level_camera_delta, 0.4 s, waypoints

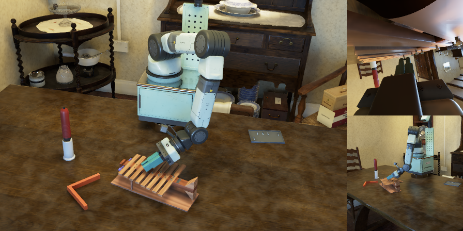R -64 989 1282, -81 50 -31, 35 -3 -94, 6. Camera 1072, 2 51 86, 100 -4 0

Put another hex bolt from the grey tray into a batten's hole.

R499501500500504499494
